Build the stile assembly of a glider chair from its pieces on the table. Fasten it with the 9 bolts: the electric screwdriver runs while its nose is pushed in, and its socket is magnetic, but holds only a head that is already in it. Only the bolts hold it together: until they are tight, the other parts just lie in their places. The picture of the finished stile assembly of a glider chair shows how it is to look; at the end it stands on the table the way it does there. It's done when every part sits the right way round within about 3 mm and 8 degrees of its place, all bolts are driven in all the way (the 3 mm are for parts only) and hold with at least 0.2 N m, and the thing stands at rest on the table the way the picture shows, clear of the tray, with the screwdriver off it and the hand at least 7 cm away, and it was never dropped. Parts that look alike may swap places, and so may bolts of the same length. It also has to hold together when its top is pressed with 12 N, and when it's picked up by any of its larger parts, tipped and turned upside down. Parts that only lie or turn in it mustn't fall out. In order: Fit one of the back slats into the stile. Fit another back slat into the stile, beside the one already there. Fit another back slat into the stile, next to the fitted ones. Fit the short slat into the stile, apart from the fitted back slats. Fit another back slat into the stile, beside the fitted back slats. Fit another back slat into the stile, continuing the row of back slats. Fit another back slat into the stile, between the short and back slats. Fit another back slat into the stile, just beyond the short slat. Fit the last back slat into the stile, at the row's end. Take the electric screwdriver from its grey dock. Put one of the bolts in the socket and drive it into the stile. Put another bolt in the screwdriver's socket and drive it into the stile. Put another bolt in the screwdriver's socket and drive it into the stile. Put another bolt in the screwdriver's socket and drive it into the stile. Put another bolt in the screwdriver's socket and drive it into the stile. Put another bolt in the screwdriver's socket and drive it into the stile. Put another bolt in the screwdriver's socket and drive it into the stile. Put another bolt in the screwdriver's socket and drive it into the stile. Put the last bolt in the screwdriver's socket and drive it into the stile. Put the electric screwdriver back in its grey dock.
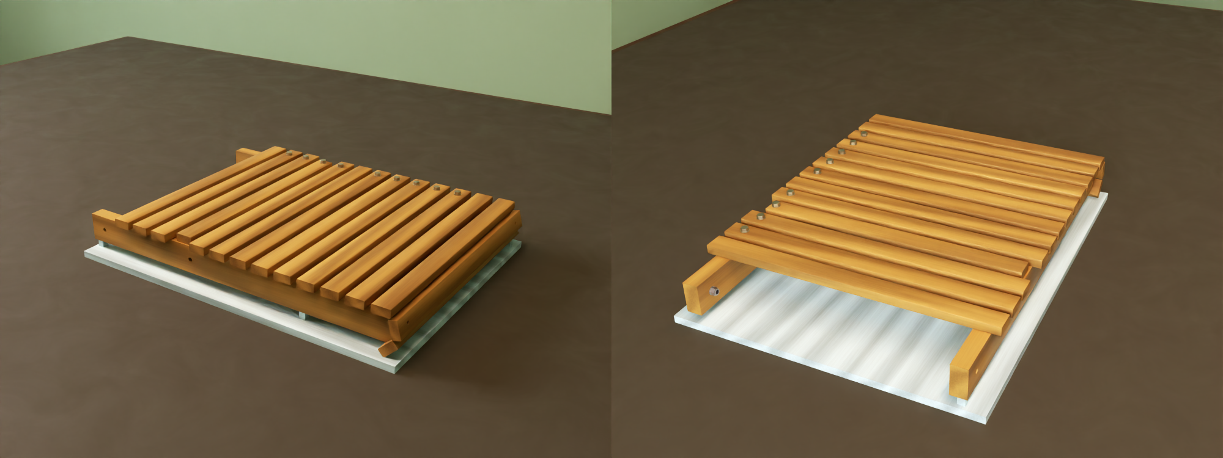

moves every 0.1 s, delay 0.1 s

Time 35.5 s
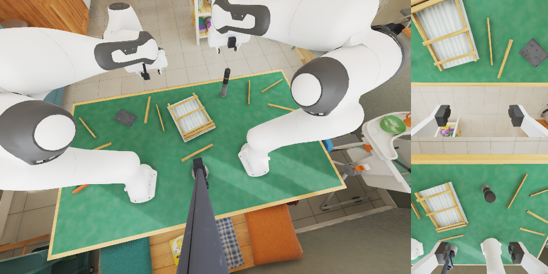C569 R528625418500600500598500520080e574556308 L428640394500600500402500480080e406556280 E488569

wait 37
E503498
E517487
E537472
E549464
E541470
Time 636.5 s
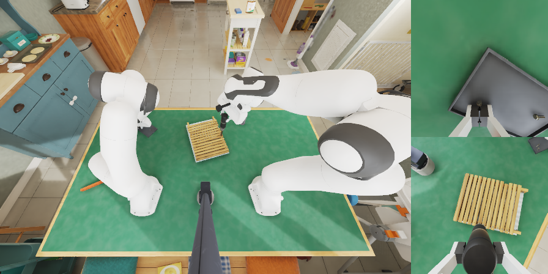C559 R527659377460589478451499587036e586558289 L374722402500600500600500493002e430586350 E500560

R501500500 L500497500
L500494500
R499500499 L500492500
R499501499 L500492500
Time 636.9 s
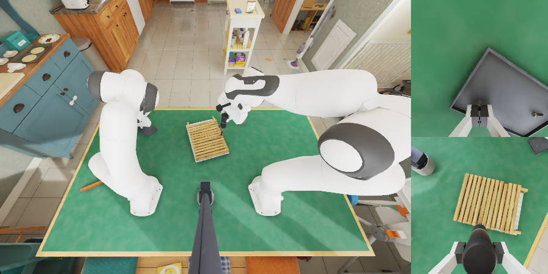C559 R528659377459589478451499587036e586558289 L374721402500600500600500493002e430585350 E500560

hold
R500501499
R501500499
L500500500
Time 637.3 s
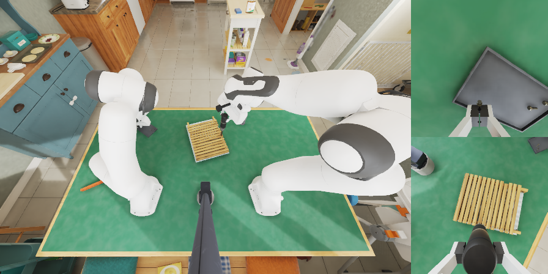C559 R528659377460589478451499587036e586558289 L374719402500600500600500493002e430584348 E500560

R501501500
hold
R500501499
hold
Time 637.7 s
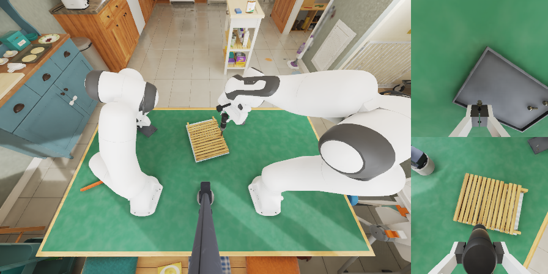C559 R528659377459589478451499587036e586558289 L374719402500600500600500493002e430584348 E500560

R499500498
hold
hold
R501501500
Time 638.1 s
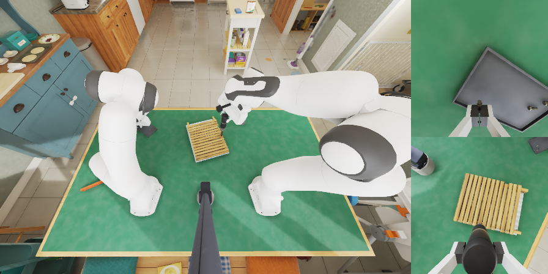C559 R528659376459589478451499587036e586558288 L374719402500600500600500493002e430584348 E500560

hold
R501500500
hold
R499500499
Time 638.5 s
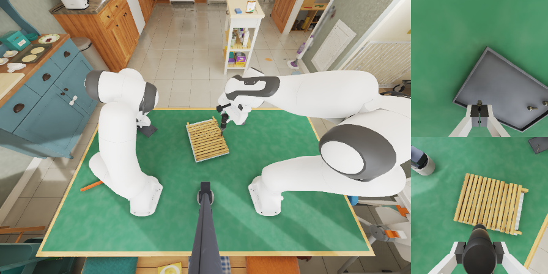C559 R528659376459589478451499587036e586558288 L374719402500600500600500493002e430584348 E500560

hold
hold
hold
R500500501
R500500502
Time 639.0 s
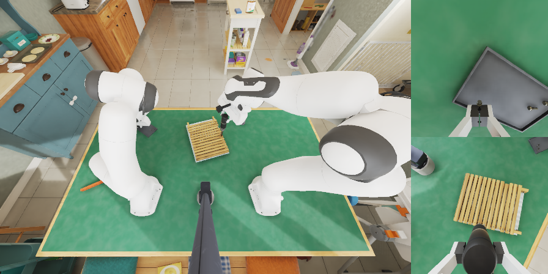C559 R528659376459589478451499587036e586558288 L374719402500600500600500493002e430584348 E500560

hold
hold
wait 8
R500501500
R500503500
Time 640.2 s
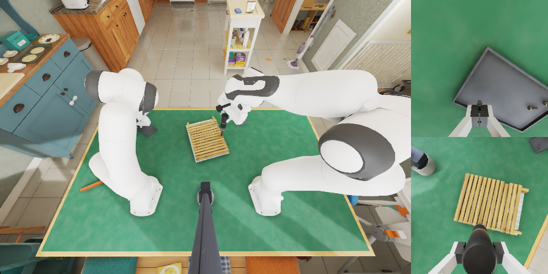C559 R528659377459589478451500587036e586558289 L374719402500600500600500493002e430584348 E500560

R500504500
R500504500
hold
R500504500
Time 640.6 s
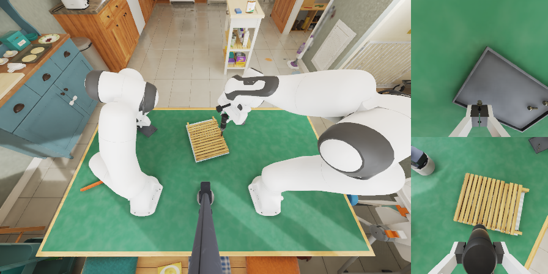C559 R528660377459589477451500587036e586558289 L374719402500600500600500493002e430584348 E500560

hold
R500505499
hold
hold
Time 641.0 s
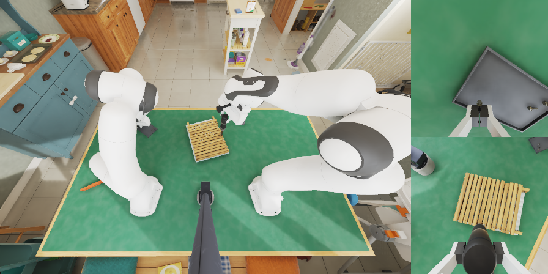C559 R528660377459589477451500587036e586558290 L374719402500600500600500493002e430584348 E500560

hold
hold
hold
R500504500
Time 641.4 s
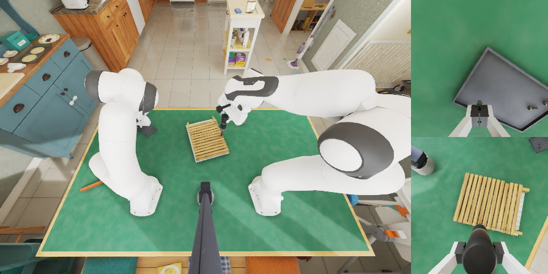C559 R528660377459589478451499587036e586558290 L374719402500600500600500493002e430584348 E500560

hold
Re503500504
R499504499 L503498500501501499500
R500505499 L508496502501503497500
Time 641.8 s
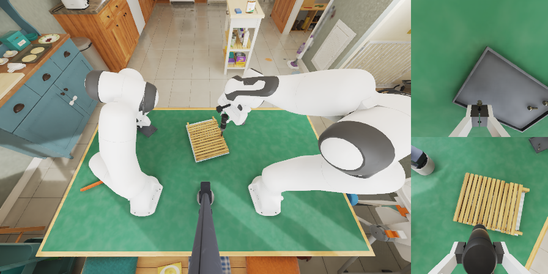C559 R528660377459588477451500587036e587558290 L374719402500600500600500493002e430584348 E500560

L516492504502506493500e496491492
R500505500 L525488506504510489500
L534483508506513486500
L542480511508515483500
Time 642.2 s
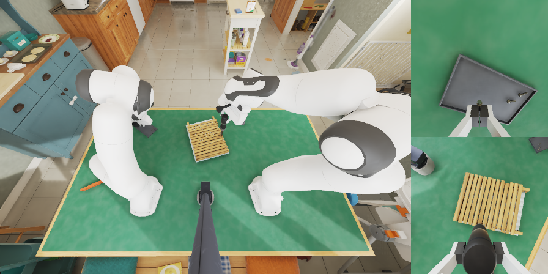C559 R528660377459589477451500587036e587558290 L382715404512599504597489481002e428580345 E500560

L547478512509517481500
L548478512511517480500
L548479512512517480500
L548479512514516481500
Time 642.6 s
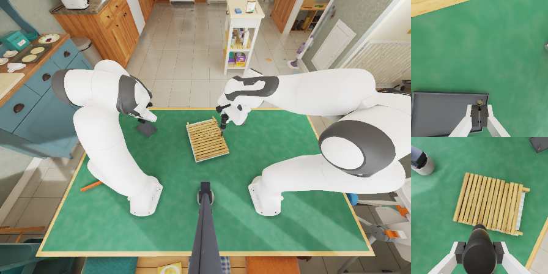C559 R528661377459589477451500587036e587558291 L400707409536593511586471458002e421572337 E500560

L547480512515515481500
L547481513516514481500
L548482512517514482500
L547482512518513482500
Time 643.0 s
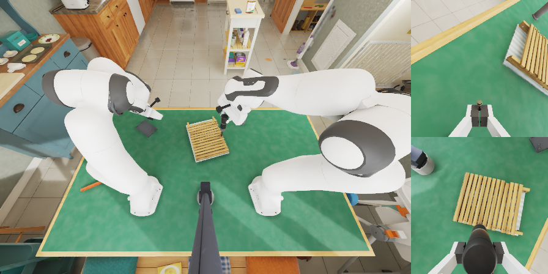C559 R528661377459589477451500587036e587558291 L420699414563576517564463433002e418570334 E500560

L547484511519511482500
R500504499 L546485511520510482500e506506509
L547485511521509483500
L546486512521507483500
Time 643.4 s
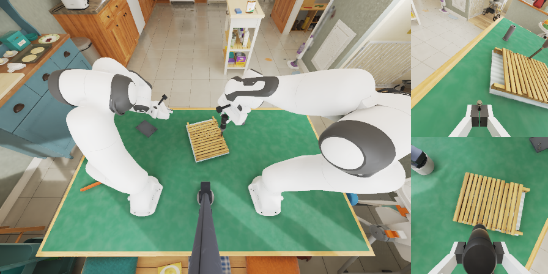C559 R528661377459589477451500587036e587558290 L440691418582552522542471414002e419571336 E500560

L544487511521506483500
L539490509519505485500
R500504500 L531492507515503488500
L522494505510502491500
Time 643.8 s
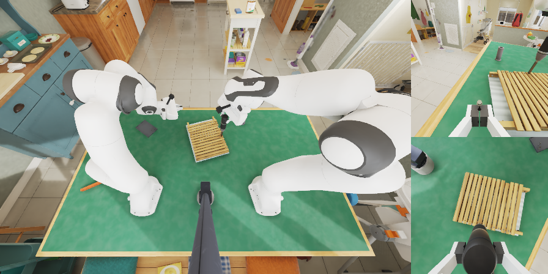C559 R528661377459589478451499587036e587558290 L460685423594522525527494404002e421576341 E500560

L513497503506501495500
L505500502503500498500
L501501500
R499504499
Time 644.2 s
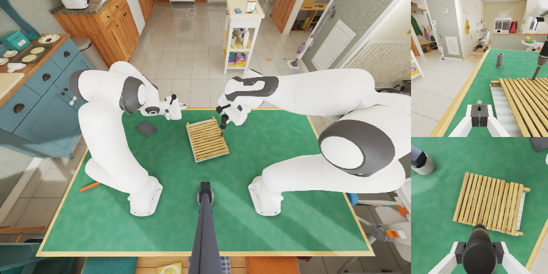C559 R528661377459588477451500587036e587558291 L465684425596514526526500403002e423578344 E500560

R499505499
hold
hold
hold
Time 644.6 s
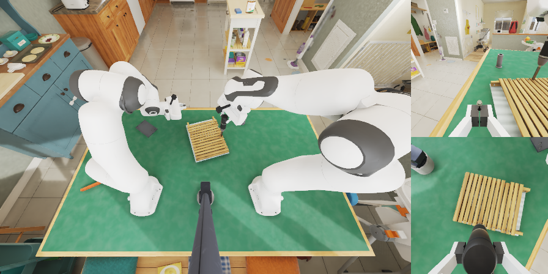C559 R528661377460589477451500587036e587558291 L465684424596514526526500403002e423578344 E500560

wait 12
R500504499
hold
R499502500
R498500502499500499500
R497500505497500498500
R495501509495500498500
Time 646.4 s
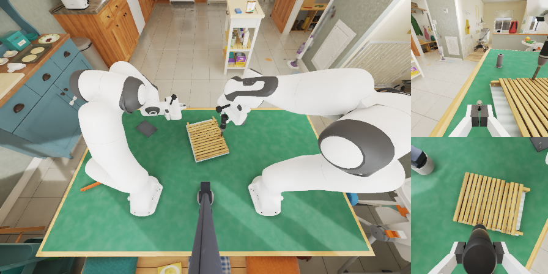C559 R527661377460589477451501587036e587558291 L465684424596514526526500403002e423578344 E500560

R494502511494500497500
R492503513493500496500
R492503513493501496500
R492504513493501496500
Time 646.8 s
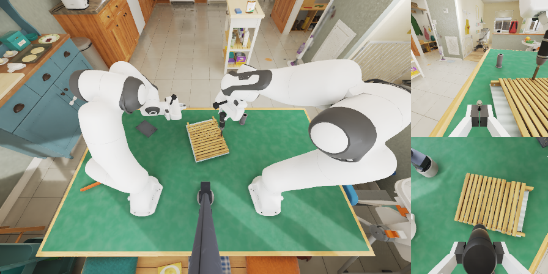C559 R525661381464588470451509586036e584559300 L465684424596514526526500403002e423578344 E500560

R493504513493500496500
R493505513492500496500
R493505513492500496500
R493506512493500496500
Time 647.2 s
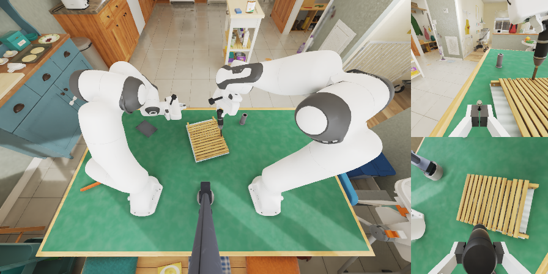C559 R522661387470587460452522585036e581561312 L465684424596514526526500403002e423578344 E500560

R494506510494500497500
R495505507496500498500
R497503504498501499500
R499501502
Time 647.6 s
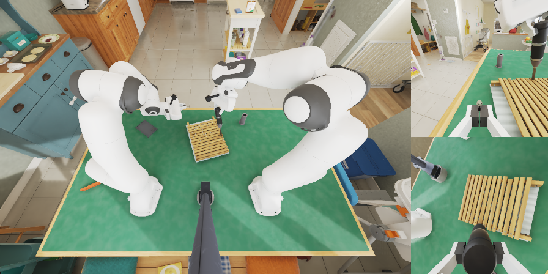C559 R519663392475584451453534582036e578565321 L465684424596514526526500403002e423578344 E500560

R500498500500500501500
R500496500
R499492500
R497485502
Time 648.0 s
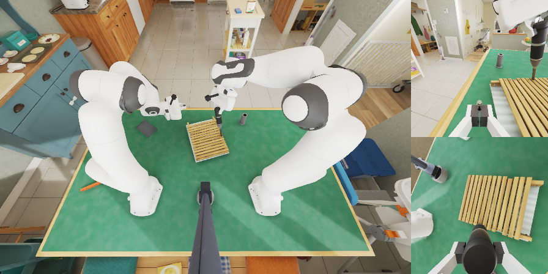C559 R519663392475583450454535581036e578565322 L465684424596514526526500403002e423578344 E500560

R491479506501500501500
R483474512503500504500
R474470517504500506500
R467469522505501506500
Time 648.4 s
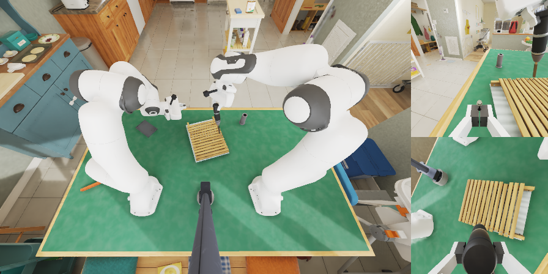C559 R515655395473584452453532582036e578564321 L465684424596514526526500403002e423578344 E500560

R462469525506501506500
R461470527506501507500
R461471528506501507500
R460472528506500507500
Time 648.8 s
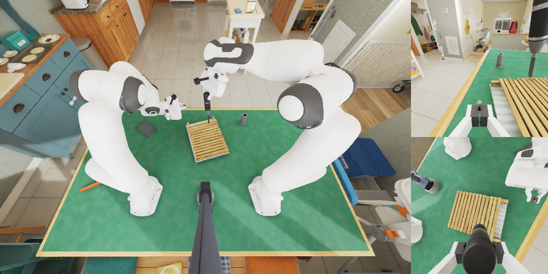C559 R500642405465584459451521585036e575567325 L465684424596514526526500403002e423578344 E500560

R460471527506500507500
R461471527507501507500
R463471526507501507500
R465474523506501507500
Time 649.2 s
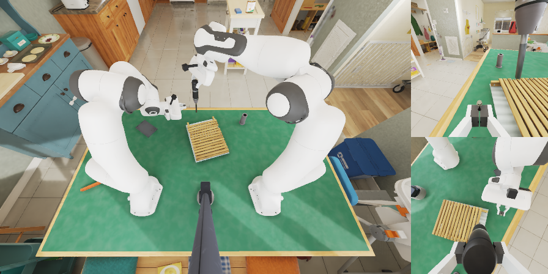C559 R485632415458584466450510586036e570573334 L465684424596514526526500403002e423578344 E500560

R472481519505501506500
R483493513504501504500
R491502508
R497507503501500501500
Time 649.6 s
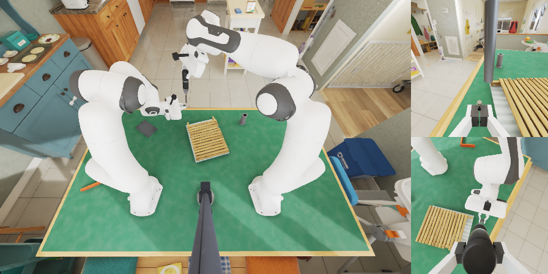C559 R471623424451583474450498587036e566578340 L465684424596514526526500403002e423578344 E500560

R500506501
hold
hold
hold
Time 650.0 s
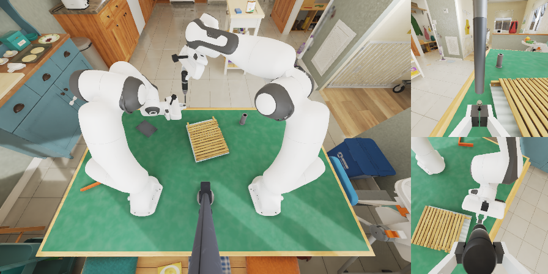C559 R470625425450583474450497587036e565579340 L465684424596514526526500403002e423578344 E500560

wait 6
R500500500
R500502500
R499504500
R499505500
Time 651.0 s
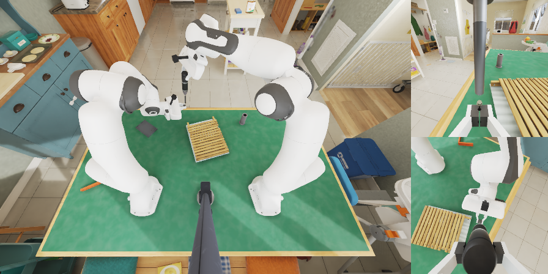C559 R470626425450583475451497587036e565579340 L465684424596514526526500403002e423578344 E500560

R499506500
R499505500 L500499500
R499504500
R499503500
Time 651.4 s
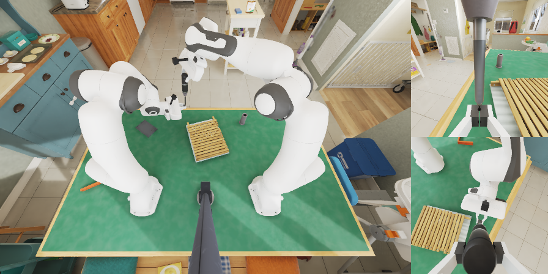C559 R470629425450583474451497587036e565579341 L465684424596514526526500403002e423578344 E500560

R500503500
R500504500
R500505500
R500506499
